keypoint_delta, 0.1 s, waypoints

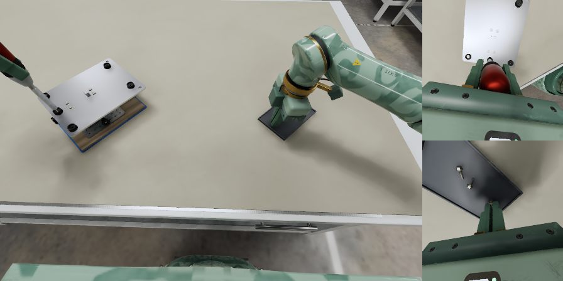R 178 439 322, -8 100 0, 7 1 -100, 3. L -370 247 307, 20 96 20, 69 0 -72, 36. Base. Camera 455, 0 86 51, 100 0 0

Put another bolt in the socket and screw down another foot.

R500487501499500495498500504 L500505499475500527524500475 B500499500
